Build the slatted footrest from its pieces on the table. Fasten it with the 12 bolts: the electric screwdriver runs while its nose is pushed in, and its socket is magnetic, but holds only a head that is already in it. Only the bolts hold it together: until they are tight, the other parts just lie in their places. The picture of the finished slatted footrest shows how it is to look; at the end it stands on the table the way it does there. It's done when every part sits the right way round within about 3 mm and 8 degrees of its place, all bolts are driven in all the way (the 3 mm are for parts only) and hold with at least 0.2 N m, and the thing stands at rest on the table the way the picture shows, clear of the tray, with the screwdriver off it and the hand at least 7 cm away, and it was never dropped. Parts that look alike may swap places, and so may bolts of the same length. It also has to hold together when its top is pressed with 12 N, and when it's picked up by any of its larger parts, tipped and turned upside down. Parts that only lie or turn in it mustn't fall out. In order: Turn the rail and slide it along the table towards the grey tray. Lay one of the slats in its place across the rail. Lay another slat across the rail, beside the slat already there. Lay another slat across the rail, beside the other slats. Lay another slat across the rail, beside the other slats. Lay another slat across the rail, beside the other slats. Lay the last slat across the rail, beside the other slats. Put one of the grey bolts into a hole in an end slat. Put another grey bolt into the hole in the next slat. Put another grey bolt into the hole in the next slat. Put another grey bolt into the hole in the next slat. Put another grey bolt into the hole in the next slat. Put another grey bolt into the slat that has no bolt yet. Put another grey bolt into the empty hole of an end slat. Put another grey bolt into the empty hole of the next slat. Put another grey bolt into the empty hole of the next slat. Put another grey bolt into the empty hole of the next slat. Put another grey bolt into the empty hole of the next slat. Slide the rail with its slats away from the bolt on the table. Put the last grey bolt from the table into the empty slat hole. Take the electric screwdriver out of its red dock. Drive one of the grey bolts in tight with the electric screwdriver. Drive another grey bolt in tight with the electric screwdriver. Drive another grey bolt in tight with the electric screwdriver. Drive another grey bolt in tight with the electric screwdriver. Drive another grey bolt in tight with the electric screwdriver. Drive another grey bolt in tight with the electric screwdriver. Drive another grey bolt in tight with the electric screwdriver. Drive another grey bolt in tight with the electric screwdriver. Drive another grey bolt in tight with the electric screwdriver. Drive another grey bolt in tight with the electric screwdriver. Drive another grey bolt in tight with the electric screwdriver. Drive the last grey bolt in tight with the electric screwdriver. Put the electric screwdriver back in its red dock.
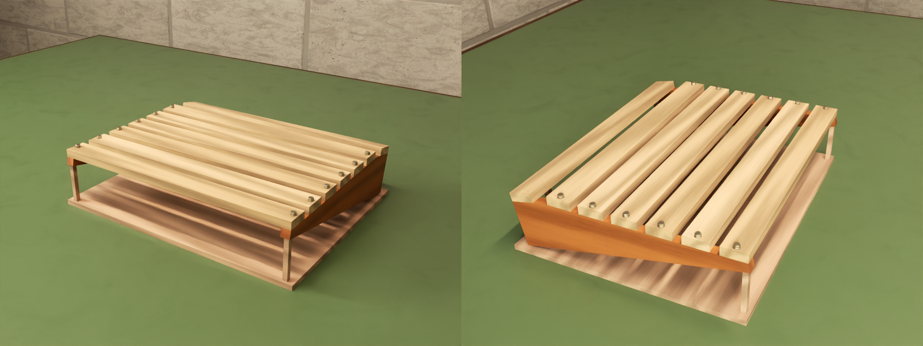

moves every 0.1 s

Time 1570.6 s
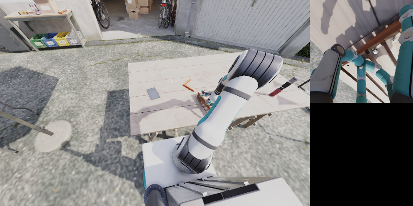C555 R617684371500600499596500527000t500493631i597469641m505506632r495508632l403468641e573551312 E489555

Rm498499499
hold
R500499499
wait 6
Rt500501500
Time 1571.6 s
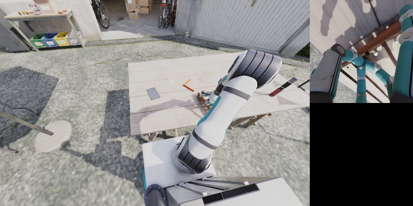C555 R617685371500600500596500527000t500493631i597469641m505506632r495508632l403468641e573551312 E489555

hold
R501500499
R501502499t500502499
R500504499
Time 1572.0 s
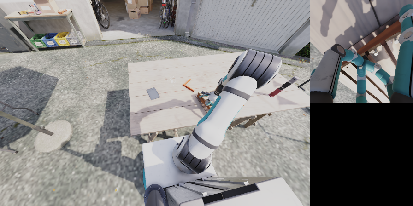C555 R617685371500600500596500527000t500493632i597469641m505506632r495508632l403468641e573552312 E489555

R499503499
hold
hold
hold
